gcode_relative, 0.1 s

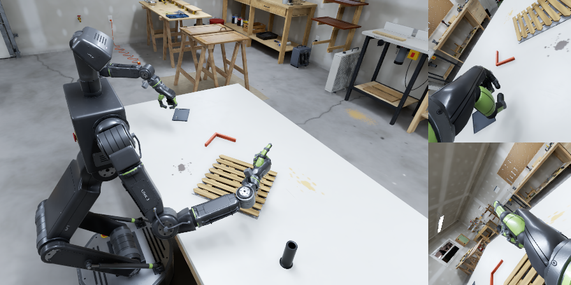R 553 -295 243, 25 96 11, 95 -27 15, 0, tips 66 94 79, 22 35 65, 5 32 58, -12 29 53, -27 35 68. L 402 289 173, -1 -1 -100, -82 58 0, 4, tips 18 -33 106, 18 -61 108, 7 -44 74, -10 -40 66, -21 -39 59. Base. Camera -54 -1002 942, 41 70 -59, 88 -48 4

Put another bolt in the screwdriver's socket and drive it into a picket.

T1 G91 G1 X-0.5 Y0.1 Z-0.8 A0.0 B0.0 C0.0 S0.2
T2 G91 G1 X0.0 Y0.0 Z0.0 A0.0 B0.0 C0.0 S4.1
